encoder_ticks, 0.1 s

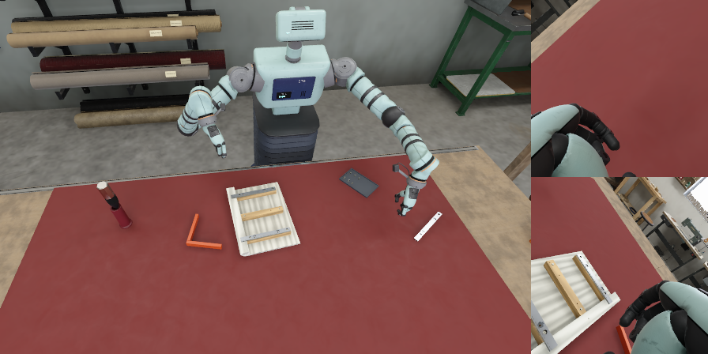R joints 38 57 19 120 120 -135 63, 472 -341 241, 0 0 -100, 94 34 0, 18, tips 13 18 91, 14 61 92, 5 37 62. L joints 71 47 -35 51 96 -87 29, 682 312 78, -27 -13 -96, -96 17 24, 16, tips 14 -19 90, 14 -59 91, 5 -37 62. Torso joints 172. Base. Camera 1256 -292 981, -66 10 -75, 14 99 1
2485,2697,2264,3417,3414,508,2763,18,13,18,91,14,61,92,5,37,62,2861,2587,1652,2627,3136,1057,2377,16,14,-19,90,14,-59,91,5,-37,62,172,0,0,2048

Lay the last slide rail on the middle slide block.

2484,2695,2263,3416,3413,507,2762,18,13,18,91,14,61,92,5,37,62,2796,2689,1711,2641,2950,1200,2581,16,14,-19,90,14,-60,91,5,-37,62,173,0,0,2048
